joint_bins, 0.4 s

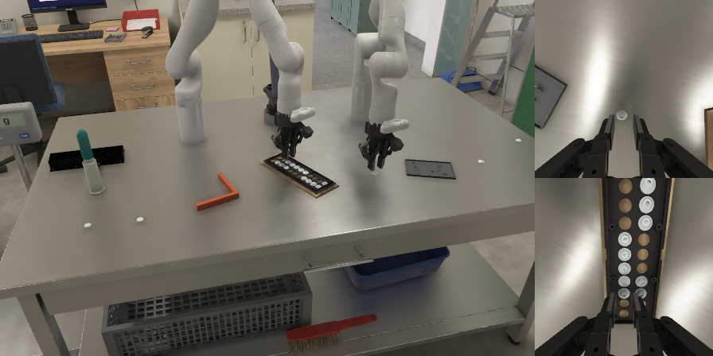R joints 37 35 -12 113 13 33 -31, 341 -39 57, 0 0 -100, 46 -89 0, 21. L joints 12 37 -6 110 7 33 -35, 465 209 51, 0 0 -100, 21 -98 0, 26. Camera 1579 -364 778, -82 17 -54, 21 98 -2

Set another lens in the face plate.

128 128 128 128 128 128 128 64 128 136 130 131 129 117 128 77
